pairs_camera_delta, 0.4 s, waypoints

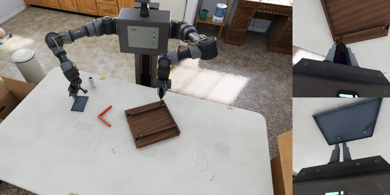R -553 1 1474, -28 60 75, -10 76 -64, 11. L 105 -29 1301, -1 65 76, -99 -9 7, 33. Base. Camera 1166, 1 -65 -76

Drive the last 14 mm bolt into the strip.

R: position x=+0 y=+0 z=+0 grip=+10 | L: position x=+0 y=+4 z=+4 rotation rx=+0.0 ry=+0.1 rz=-0.1 grip=-33 | base forward=+0 left=+0 turn_left=+0.0
